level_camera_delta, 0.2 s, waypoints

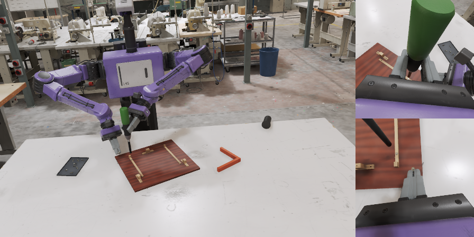R -348 762 1269, 32 79 -52, -85 0 -53, 2. L -276 619 1228, -52 49 -69, -80 0 60, 31. Base. Camera 1562, -3 43 90, 100 7 0

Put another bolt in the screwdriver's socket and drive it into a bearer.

R501493501500500500498 L500492500500500500469
